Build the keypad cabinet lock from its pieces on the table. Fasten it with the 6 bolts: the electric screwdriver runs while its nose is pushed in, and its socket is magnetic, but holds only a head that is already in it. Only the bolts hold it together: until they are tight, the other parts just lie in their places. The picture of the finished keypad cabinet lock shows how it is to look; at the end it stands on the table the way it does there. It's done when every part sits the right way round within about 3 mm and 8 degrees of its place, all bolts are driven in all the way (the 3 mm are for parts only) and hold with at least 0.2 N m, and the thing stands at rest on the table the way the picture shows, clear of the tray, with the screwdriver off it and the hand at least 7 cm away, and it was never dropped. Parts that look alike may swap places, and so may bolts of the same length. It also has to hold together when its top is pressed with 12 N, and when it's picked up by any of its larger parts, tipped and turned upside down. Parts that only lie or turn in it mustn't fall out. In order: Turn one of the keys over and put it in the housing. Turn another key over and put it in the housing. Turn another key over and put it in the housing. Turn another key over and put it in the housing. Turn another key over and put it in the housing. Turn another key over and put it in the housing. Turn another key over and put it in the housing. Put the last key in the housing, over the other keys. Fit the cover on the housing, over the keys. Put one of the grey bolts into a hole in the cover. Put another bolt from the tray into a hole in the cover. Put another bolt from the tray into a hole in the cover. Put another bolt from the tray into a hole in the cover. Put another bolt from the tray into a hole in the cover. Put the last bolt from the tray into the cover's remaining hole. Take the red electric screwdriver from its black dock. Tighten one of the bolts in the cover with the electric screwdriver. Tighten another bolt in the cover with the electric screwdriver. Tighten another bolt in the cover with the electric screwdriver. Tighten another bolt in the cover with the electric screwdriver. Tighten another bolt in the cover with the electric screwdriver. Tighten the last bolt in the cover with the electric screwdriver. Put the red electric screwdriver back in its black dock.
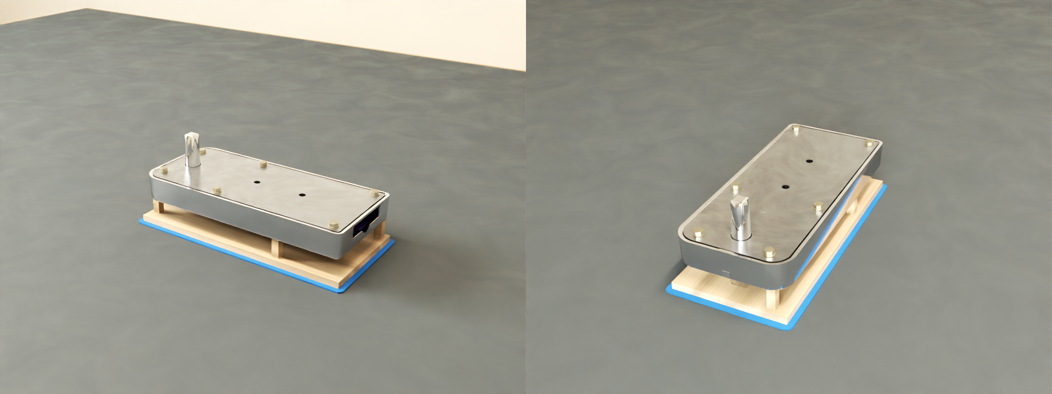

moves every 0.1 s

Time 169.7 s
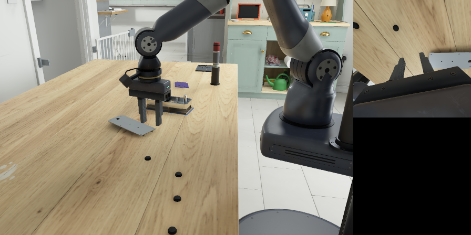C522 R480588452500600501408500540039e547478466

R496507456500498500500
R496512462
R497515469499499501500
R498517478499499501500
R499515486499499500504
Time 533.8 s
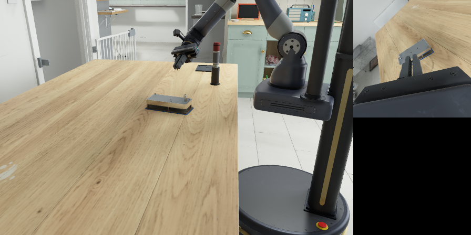C522 R498572562462543418416523550006e567478593

R505507456501498509500
R512512460502498509500
R519518462502498509500
R523521466502498508500
R523522471502499507500
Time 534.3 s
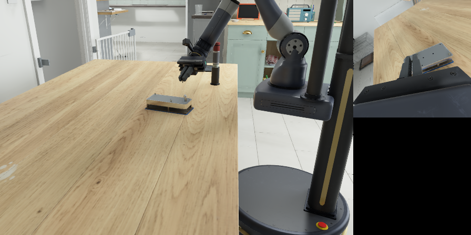C522 R505580540459539418412507547006e563479583

R519521477502499505500
R514520483501499504500
R508516490
R504511496500500501500
R502507499
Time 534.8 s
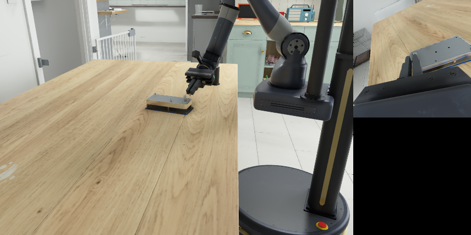C522 R511589532457538418411500546006e556485579

hold
R501501501
hold
hold
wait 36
R501500500
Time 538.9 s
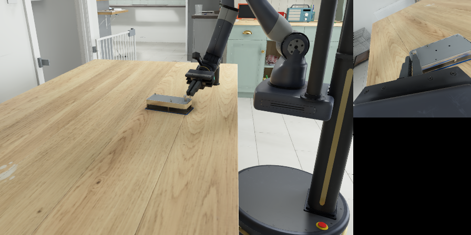C522 R511590532457538418411500546006e555486579

R500501500
R500501499
R500501499
hold
R500501500
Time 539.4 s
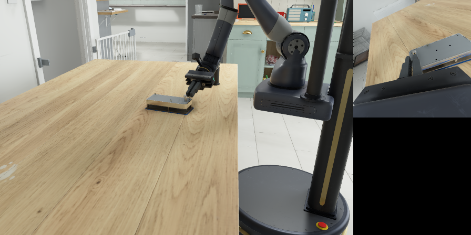C522 R511591531457538418411500546006e554486578

R500501500
R500501500
R500500500
R500500501
R500500501
R500500500
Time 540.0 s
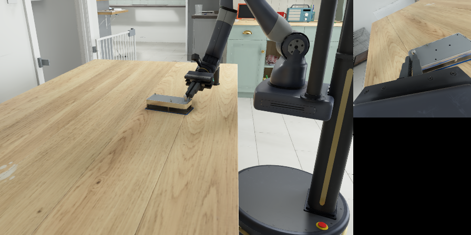C522 R510592531457538418411500546006e554487578

R501500499
R502500500
hold
R502500501
R502501501
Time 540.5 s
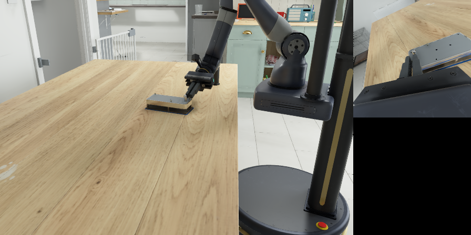C522 R511592531457538418411500546006e553487578

R501500502
R500500501
hold
R500500500
R500501499
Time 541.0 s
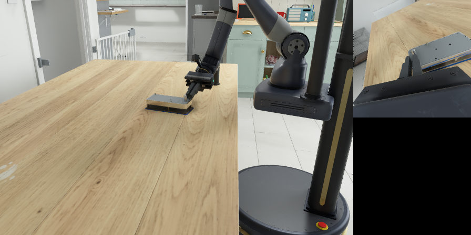C522 R511593531457538418411500546006e553488578

hold
hold
hold
hold
hold
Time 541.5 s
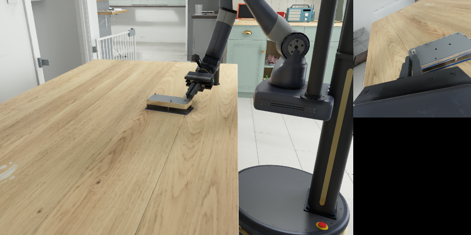C522 R511593531457537418411500546006e553488578

hold
hold
hold
hold
hold
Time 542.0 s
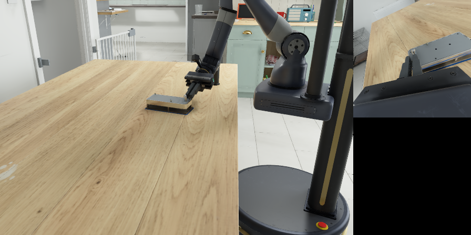C522 R511593531457537418411500546006e553488578

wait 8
R501500499
hold
hold
hold
hold
hold
hold
hold
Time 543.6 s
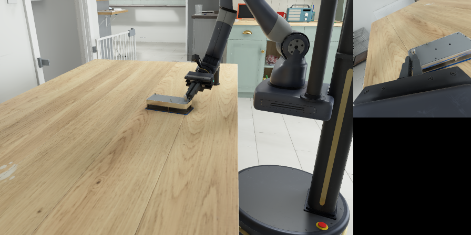C522 R511593531457538418412500547006e553488578

R502500499
hold
R502501500
R501500501
R500500500
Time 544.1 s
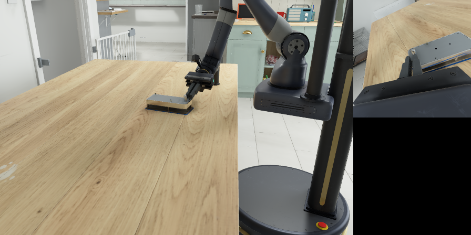C522 R511593531457538418411500546006e553488579

hold
R500500499
R500500498
hold
R501500498
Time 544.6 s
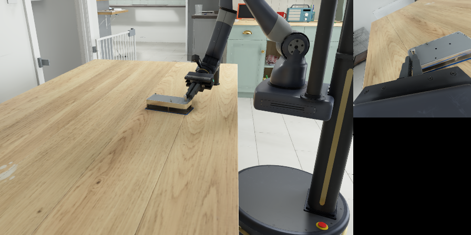C522 R511593531457538418411500547006e553488578

hold
R502500499
R501500499
hold
hold
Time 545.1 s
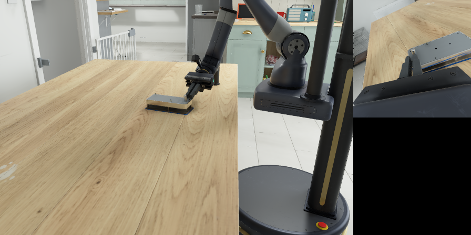C522 R511593531457538418412500547006e553488578

R501500499
hold
hold
R501500499
hold
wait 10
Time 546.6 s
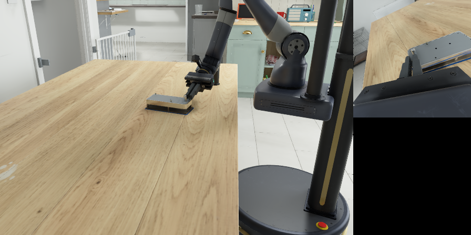C522 R511593531457538418412500547006e553488578

hold
R501500499
R501501499
hold
R501501499500499500514
